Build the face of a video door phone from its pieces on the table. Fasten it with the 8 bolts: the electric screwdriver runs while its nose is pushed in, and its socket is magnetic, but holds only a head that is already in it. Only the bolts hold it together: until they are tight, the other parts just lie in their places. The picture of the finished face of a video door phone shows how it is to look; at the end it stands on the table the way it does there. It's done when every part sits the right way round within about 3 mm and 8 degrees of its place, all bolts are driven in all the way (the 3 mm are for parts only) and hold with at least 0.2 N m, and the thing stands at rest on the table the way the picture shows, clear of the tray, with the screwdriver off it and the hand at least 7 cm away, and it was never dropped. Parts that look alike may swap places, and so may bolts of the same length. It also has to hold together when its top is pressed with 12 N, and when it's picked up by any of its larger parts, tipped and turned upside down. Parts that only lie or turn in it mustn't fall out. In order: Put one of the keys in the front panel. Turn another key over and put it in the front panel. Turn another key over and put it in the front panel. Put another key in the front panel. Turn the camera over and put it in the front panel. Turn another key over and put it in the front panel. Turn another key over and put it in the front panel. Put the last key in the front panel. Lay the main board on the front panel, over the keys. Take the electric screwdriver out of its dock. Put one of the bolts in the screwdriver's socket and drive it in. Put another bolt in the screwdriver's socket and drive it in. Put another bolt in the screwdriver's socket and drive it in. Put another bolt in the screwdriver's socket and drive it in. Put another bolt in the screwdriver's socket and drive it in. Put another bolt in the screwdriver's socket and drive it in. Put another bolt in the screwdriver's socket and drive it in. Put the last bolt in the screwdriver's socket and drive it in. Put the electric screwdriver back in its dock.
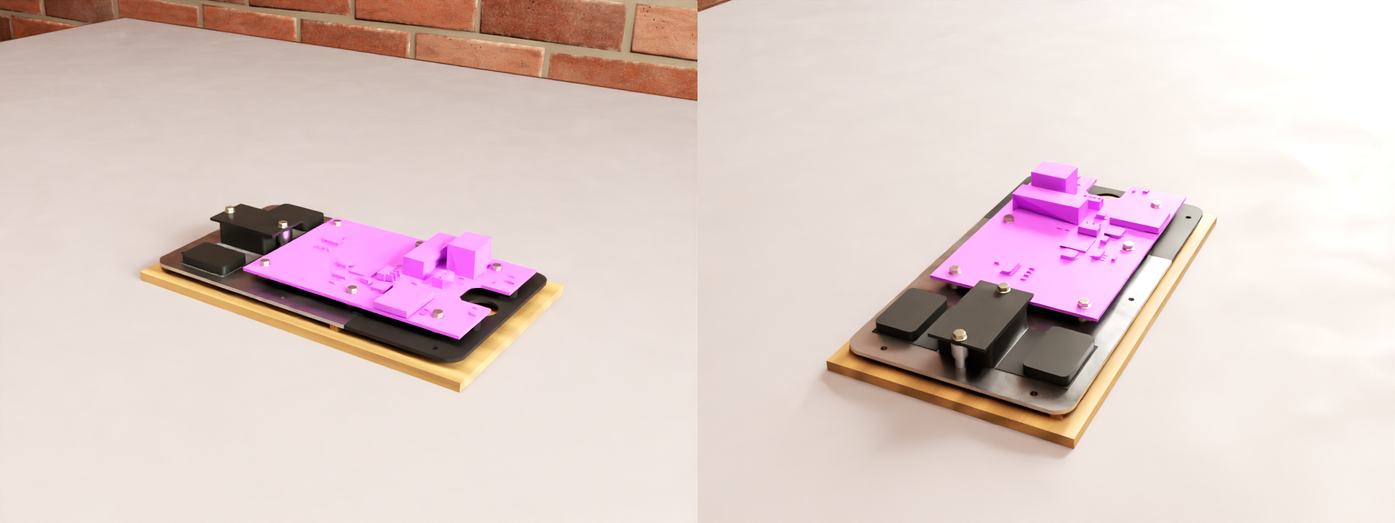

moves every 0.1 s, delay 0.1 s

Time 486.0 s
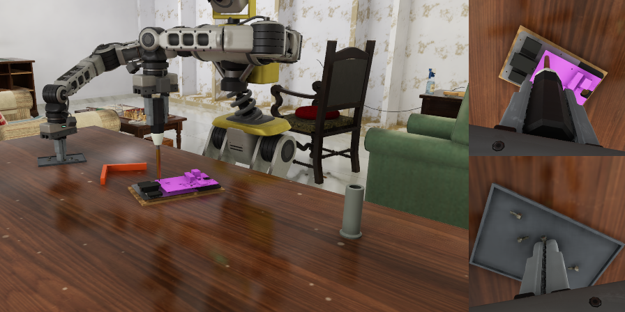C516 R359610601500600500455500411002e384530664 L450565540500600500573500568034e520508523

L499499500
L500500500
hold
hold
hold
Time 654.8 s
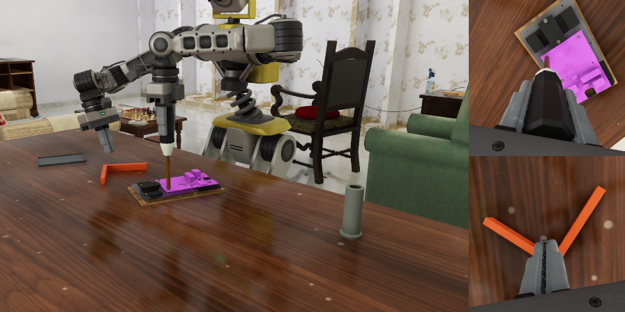C516 R414594567534593486445508417002e396550646 L459567523500600500532500595034e531507521

R547502472490496487500e517519487
R546502472489496487500
R546503472489497487500 L500504500
R548504473490497487500
R547506476491497488500
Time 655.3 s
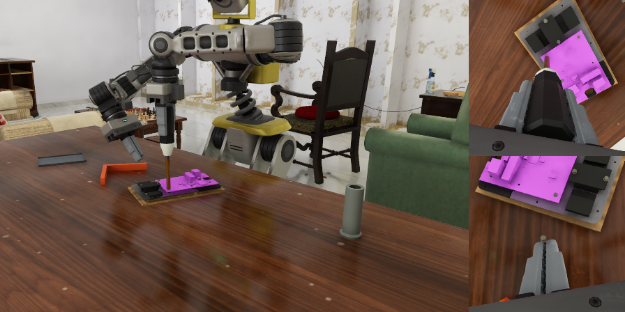C516 R440595553556578473452504412002e405560638 L459567523500600500532500595034e530507521

R542507479492498489500
R535509482493498491500 L500505500
R526512485495499494500
R518513489497500497500
R511512494
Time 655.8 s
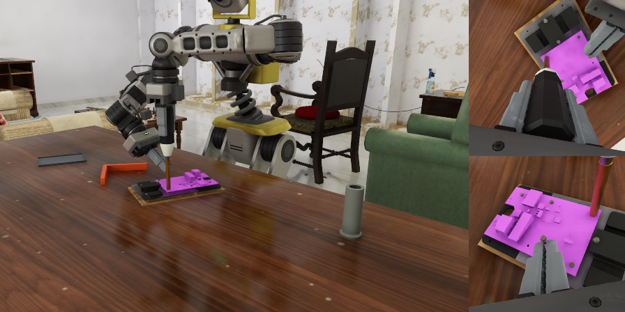C516 R458600543568565466455501411002e415566633 L459567523500600500532500595034e530507521

R506510498
R503508499
R501506499
hold
R499503500500500500500
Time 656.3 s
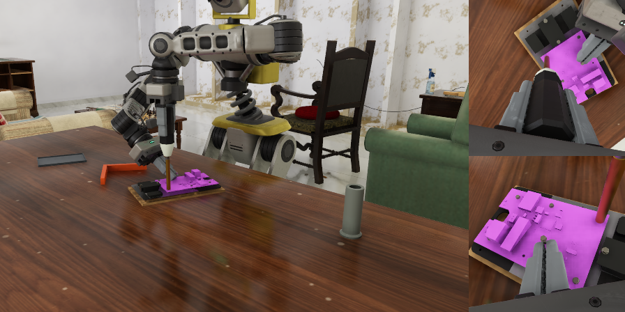C516 R461603541569564465455500411002e417567632 L459567523500600500532500595034e530507521

hold
L500504499
hold
hold
L500504500
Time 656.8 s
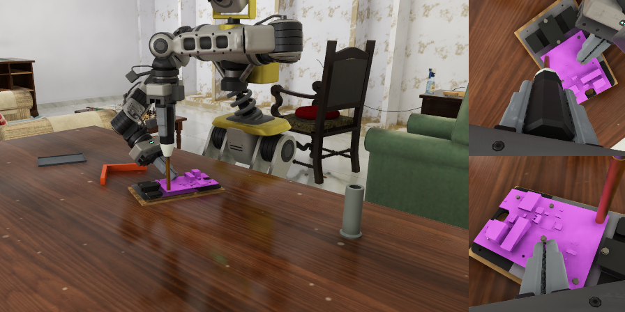C516 R461603541569563465455500411002e417567632 L459567523500600500532500595034e530508521

hold
hold
hold
hold
hold
